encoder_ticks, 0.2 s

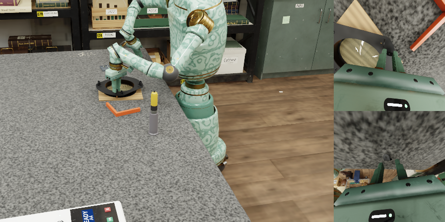R joints 85 61 -111 121 117 -111 71, 285 -329 34, -43 -26 -87, 48 -88 3, 32. L joints 51 30 -38 92 99 -137 -147, 526 235 64, 1 -1 -100, 81 58 0, 17. Torso joints 278. Base. Camera 816 2150 975, -25 -84 -47, -96 27 4
3018,2744,786,3428,3385,784,2860,32,2626,2386,1621,3097,3176,488,374,17,278,0,0,2048

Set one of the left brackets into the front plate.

3018,2744,787,3428,3385,784,2860,32,2618,2382,1625,3093,3161,497,361,0,278,0,0,2048
